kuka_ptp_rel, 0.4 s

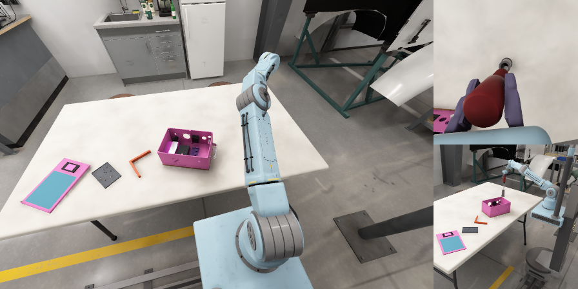R joints 7 70 -57 42 45 75 124, 788 -285 1043, 43 -8 -90, -17 -99 1, 34. Torso joints 585. Base. Camera 14 165 1567, 61 -16 -78, -25 -97 0

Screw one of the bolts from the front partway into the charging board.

PTP_REL {A1 0.16, A2 -0.08, A3 -0.09, A4 -0.49, A5 -0.28, A6 0.45, A7 0.16}
GRIP(0.0)
